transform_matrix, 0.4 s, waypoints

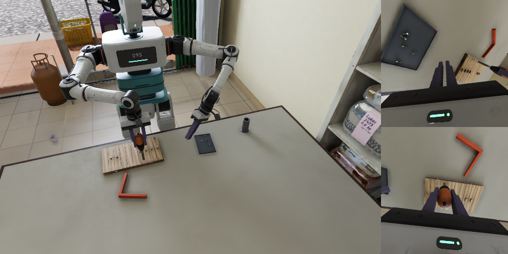R 521 -68 919, 0 0 -100, 4 -100 0, 38. L 450 193 827, 13 -55 -83, 57 -64 52, 9. Base. Camera 1398 -36 1761, -73 18 -66, 26 97 -2
right matrix: 0.999 0.036 0.001 0.521 0.036 -0.999 -0.001 -0.068 0.001 0.001 -1.000 0.919; gripper: 0.038
left matrix: 0.810 0.571 0.133 0.450 0.540 -0.638 -0.549 0.193 -0.229 0.517 -0.825 0.827; gripper: 0.009
base: 0.000 0.000 0.000

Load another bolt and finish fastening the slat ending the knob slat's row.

right matrix: 0.999 0.032 -0.002 0.521 0.032 -0.999 -0.002 -0.067 -0.002 0.002 -1.000 0.921; gripper: 0.028
left matrix: 0.244 0.967 0.075 0.452 0.920 -0.206 -0.332 0.245 -0.306 0.150 -0.940 0.824; gripper: 0.010
